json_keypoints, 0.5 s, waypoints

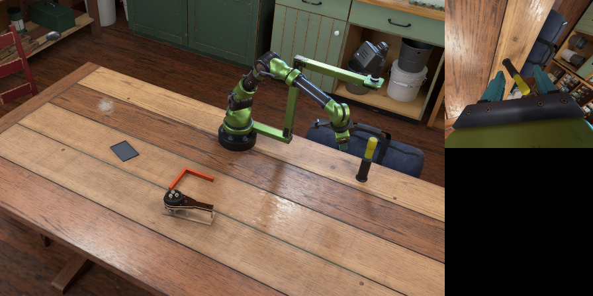R 55 452 233, -51 4 -86, -73 -55 41, 60. Camera 1486 705 1348, -67 -35 -65, -49 87 3
{"arm": {"points": [115.7, 447.7, 336.2, 84.1, 474.4, 216.6, 25.2, 430.5, 249.4]}}

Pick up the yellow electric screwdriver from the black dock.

{"arm": {"points": [56.0, 509.1, 346.3, -0.2, 556.2, 243.2, -30.7, 483.2, 257.8]}}
